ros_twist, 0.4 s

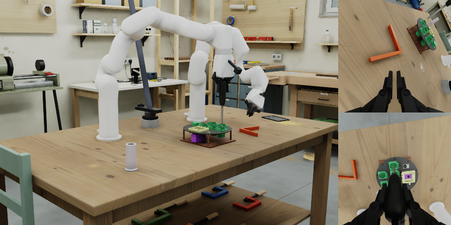R 519 -11 272, 1 -1 -100, -13 -99 1, 31. L 401 398 88, 24 -77 -59, -51 -62 60, 8. Camera 1681 -1496 498, -70 69 -18, 70 72 0

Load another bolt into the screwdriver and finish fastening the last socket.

right_twist: {linear: {x: 0.010, y: -0.019, z: -0.005}, angular: {x: 0.00, y: 0.00, z: 0.00}}
right_gripper: {position: 0.000}
left_twist: {linear: {x: -0.046, y: 0.183, z: -0.019}, angular: {x: 0.17, y: 0.63, z: 0.78}}
left_gripper: {position: 0.009}
